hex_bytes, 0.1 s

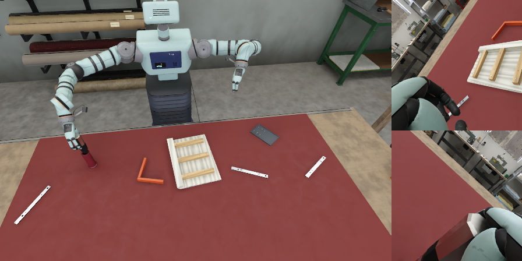R -541 803 618, 12 99 -4, 14 -6 -99, 30, tips 13 14 104, 21 58 106, 3 54 106. L 209 688 895, 0 100 0, 22 0 98, 2, tips 14 -28 91, 15 -51 92, 5 -36 63. Base. Camera 981, 1 75 66, 100 -1 0

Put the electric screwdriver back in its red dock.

8008008008008008006F47FF7E68007F382C7FA80083E7FA800800800800800800F7A800800800800800800800800800800800800
